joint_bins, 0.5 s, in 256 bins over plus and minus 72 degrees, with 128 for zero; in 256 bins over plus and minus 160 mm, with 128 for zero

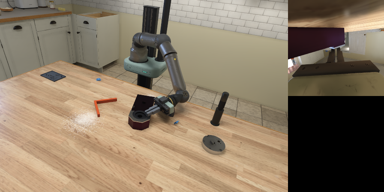R joints -50 71 -1 60 -89 75 -50, 667 399 68, 85 -49 -18, 50 87 1, 6. Torso joints 430. Base. Camera 1335 671 617, -77 -35 -53, -46 89 8

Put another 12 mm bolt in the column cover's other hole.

128 128 128 128 128 128 128 48 128 128 128 128
